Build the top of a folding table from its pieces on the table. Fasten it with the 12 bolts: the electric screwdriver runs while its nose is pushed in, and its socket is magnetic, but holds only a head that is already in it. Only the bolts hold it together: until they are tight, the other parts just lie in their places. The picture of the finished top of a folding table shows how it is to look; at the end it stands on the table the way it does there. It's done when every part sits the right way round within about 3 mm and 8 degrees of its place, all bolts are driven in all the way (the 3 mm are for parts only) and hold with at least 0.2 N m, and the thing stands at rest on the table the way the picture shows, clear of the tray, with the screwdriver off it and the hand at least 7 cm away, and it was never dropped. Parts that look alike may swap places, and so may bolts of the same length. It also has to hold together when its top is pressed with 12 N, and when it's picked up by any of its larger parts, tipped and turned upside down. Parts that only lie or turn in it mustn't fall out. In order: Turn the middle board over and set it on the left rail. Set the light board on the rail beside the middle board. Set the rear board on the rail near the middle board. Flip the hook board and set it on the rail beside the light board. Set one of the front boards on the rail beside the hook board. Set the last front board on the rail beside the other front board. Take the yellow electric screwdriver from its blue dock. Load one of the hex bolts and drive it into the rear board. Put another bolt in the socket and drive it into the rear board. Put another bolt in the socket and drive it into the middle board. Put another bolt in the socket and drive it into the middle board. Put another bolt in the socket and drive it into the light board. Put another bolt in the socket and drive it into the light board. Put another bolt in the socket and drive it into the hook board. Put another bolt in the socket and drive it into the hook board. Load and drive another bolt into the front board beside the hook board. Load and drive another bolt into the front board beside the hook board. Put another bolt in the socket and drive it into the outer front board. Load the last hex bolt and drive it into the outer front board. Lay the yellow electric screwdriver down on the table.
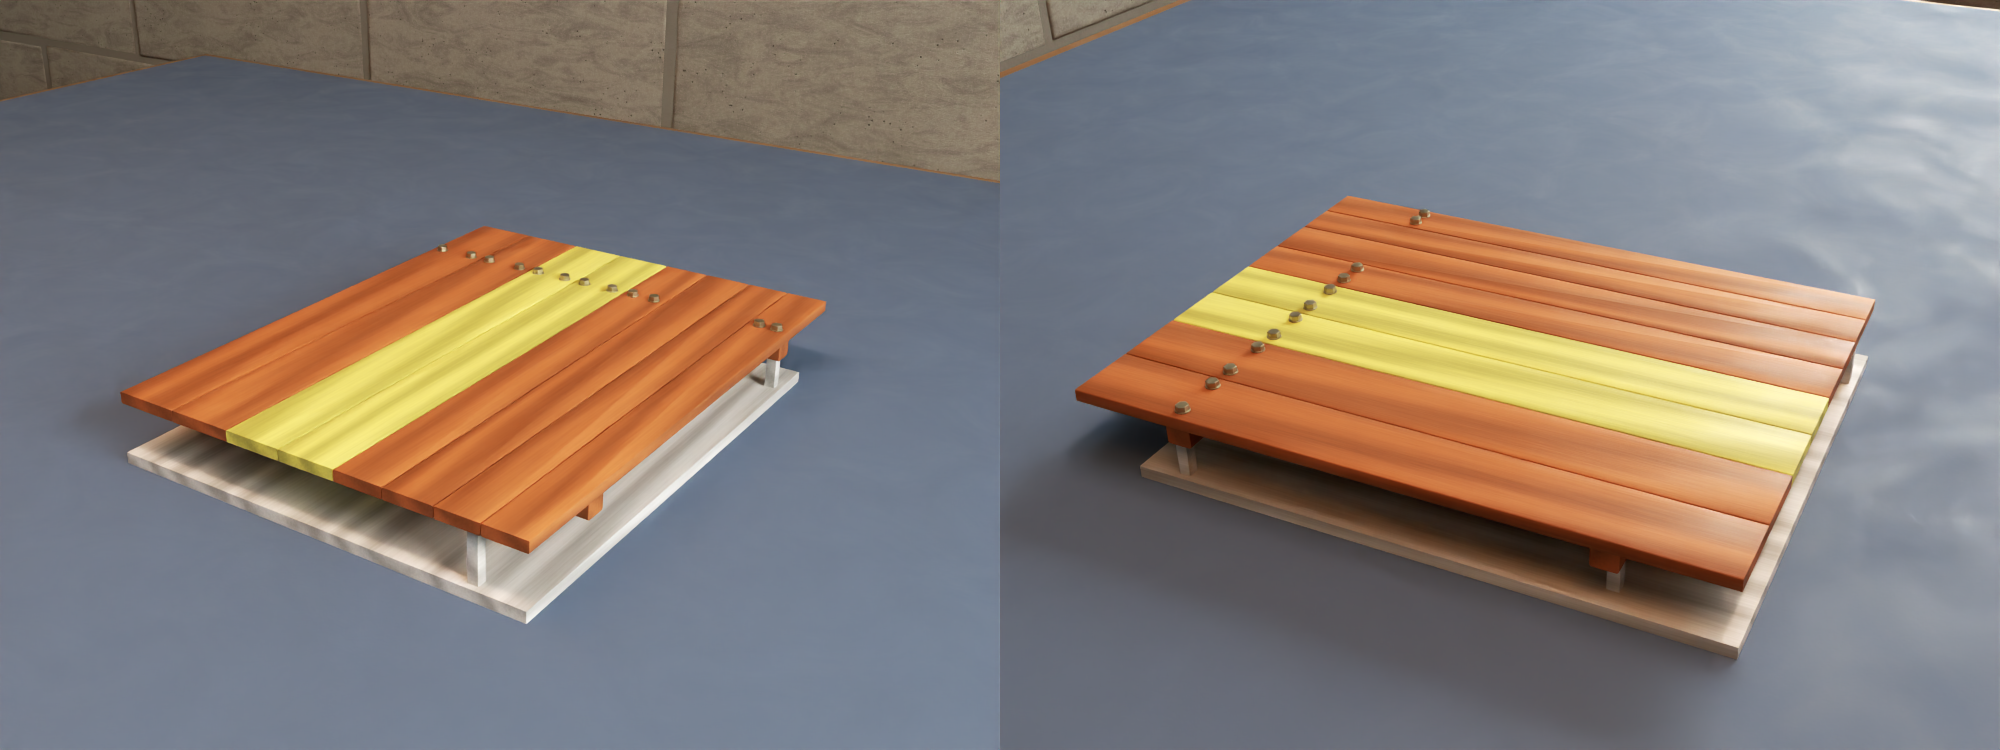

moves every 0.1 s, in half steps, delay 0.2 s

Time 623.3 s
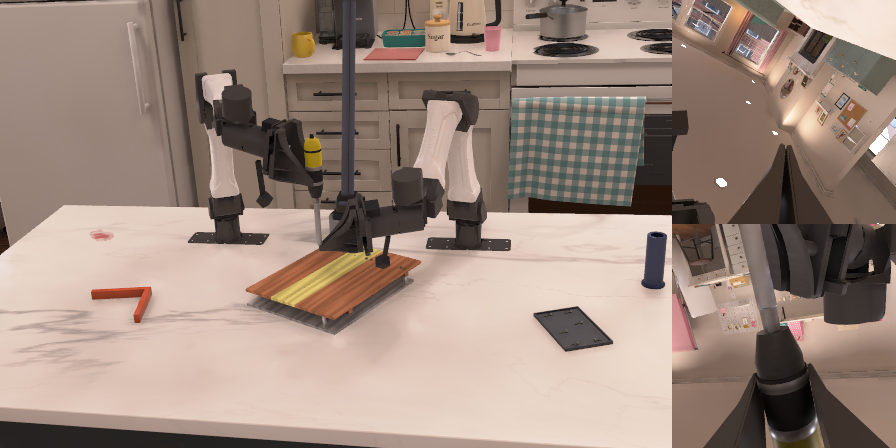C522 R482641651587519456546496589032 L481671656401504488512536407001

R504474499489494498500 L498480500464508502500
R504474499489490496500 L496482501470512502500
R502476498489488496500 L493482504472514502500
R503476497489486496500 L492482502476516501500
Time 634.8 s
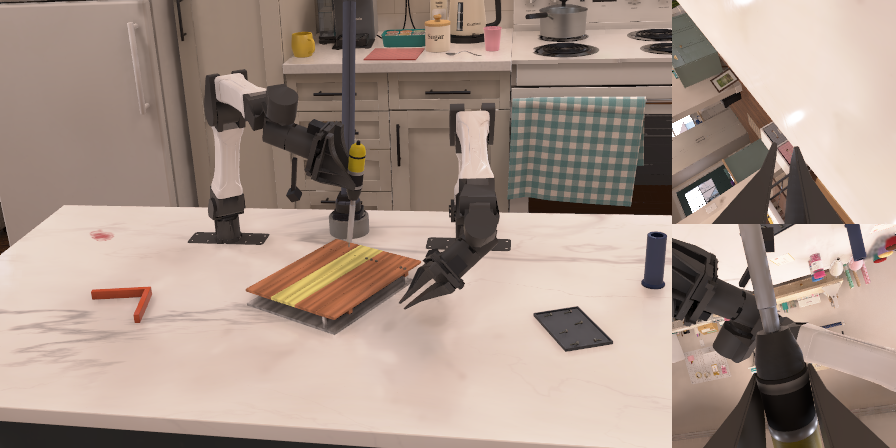C522 R502648666590534473532490594032 L521691621426551457563575481011

R526464525487504495500 L545522482528468496500
R523462524485504495500 L548524484528468496500
R521462522485504495500 L550524483528468496500
R519466521486506493500 L550522485525468495500
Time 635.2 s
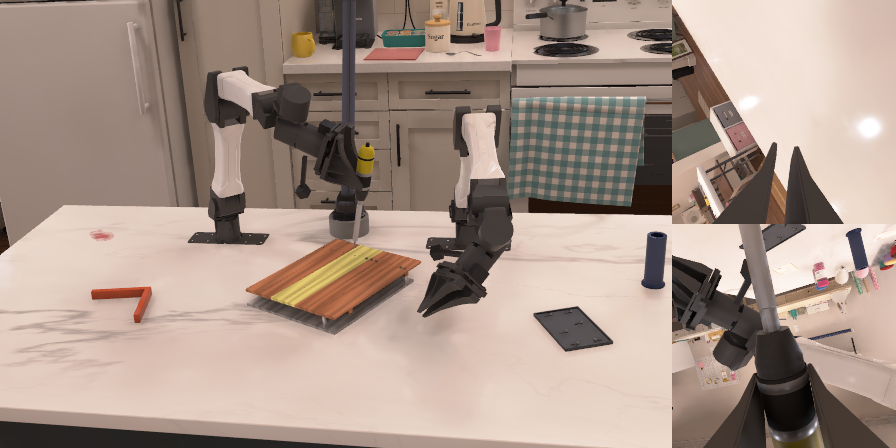C522 R505651671588538470536490593032 L530695617437561452566574508011

R521466520486506493500 L549520490525468495500
R521464520486506493500 L549520492526468497500
R521462522484506493500 L549520492526466497500
R519462523484506493500 L550520494526466497500
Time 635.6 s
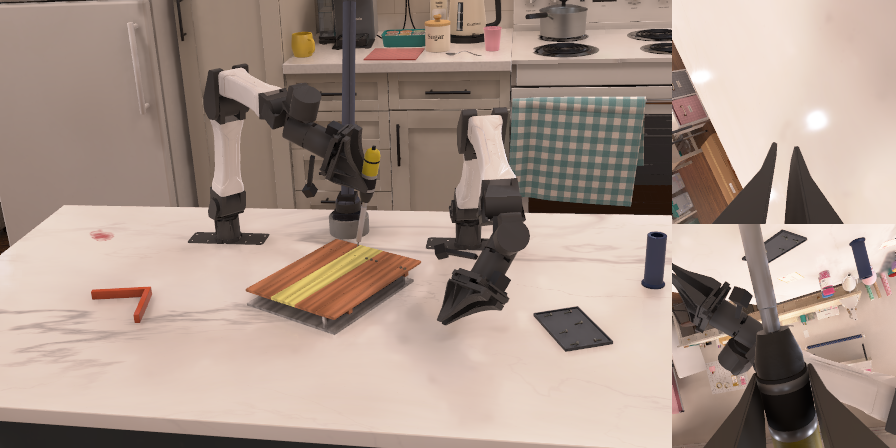C522 R508655677585541467541490591032 L539698615449571452564569534011

R519462523486506493500 L550520495523466495500
R519462521486506491500 L553520497523466495500
R519462521486506491500 L555518501523466495500
R517464521486506491500 L556516502523466495500
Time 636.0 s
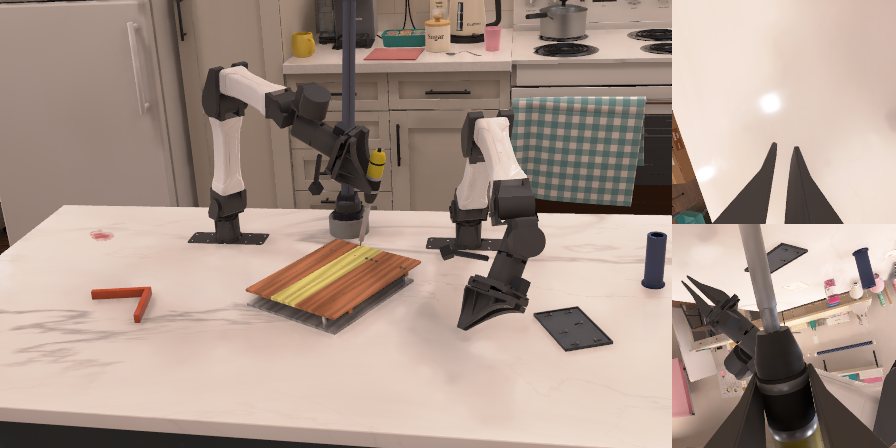C522 R510658682581545463545491589032 L549702614462580454555560558011

R517464521486506491500 L556518504523466495500
R515464521485506489500 L556520504522466495500
R514462519485508489500 L557520506521466493500
R514462519485508489500 L559518508523464493500
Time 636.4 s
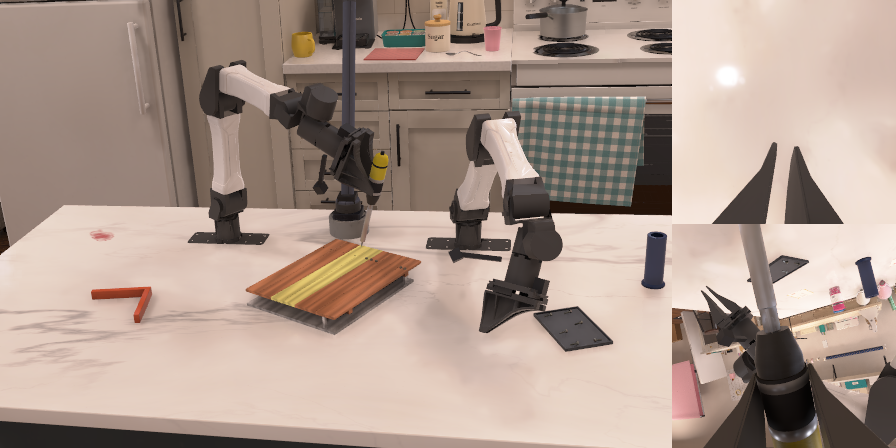C522 R511661688578547460549492587032 L559705614475588459541548578011

R514462519485508489500 L559514508521464493500
R512464520485508489500 L559514510521464493500
R510466518485508489500 L558516512521464492500
R510466518485506487500 L556516515521466492500
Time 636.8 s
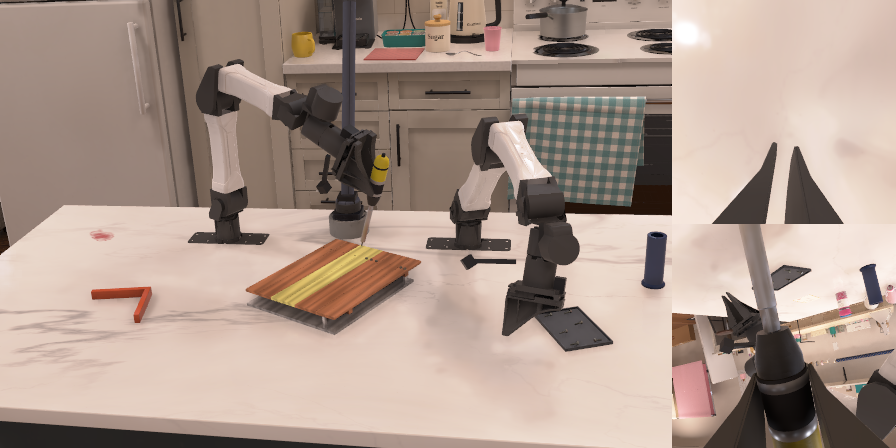C522 R511664694575549455554494584032 L571707616488594467522535591011

R511466514485506487500 L559516518521464492500
R512466510485506487500 L562514522519464492500
R513464503 L563512526518464490500
R514464499 L561508528518466490500
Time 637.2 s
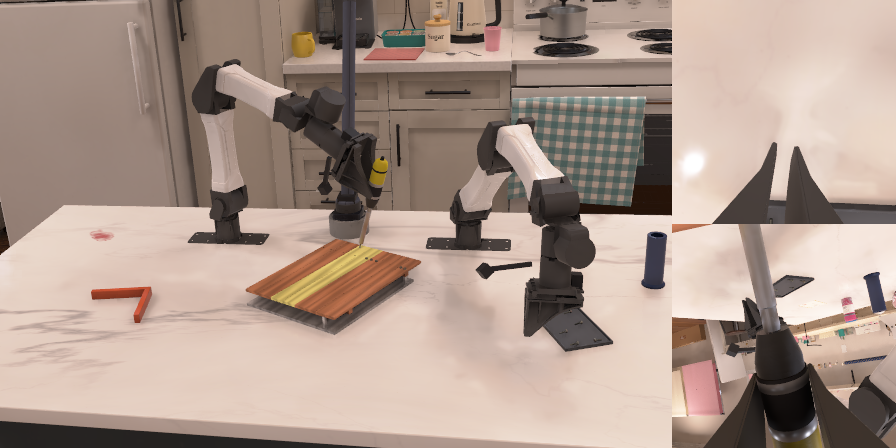C522 R511668700572550452558496582032 L582710619500598478501522598011

R515464493 L559506528518466490500
R514464491486502483500 L557506529518466488500
R514460489 L550508524516472490500
R514456489 L536506517511480494500
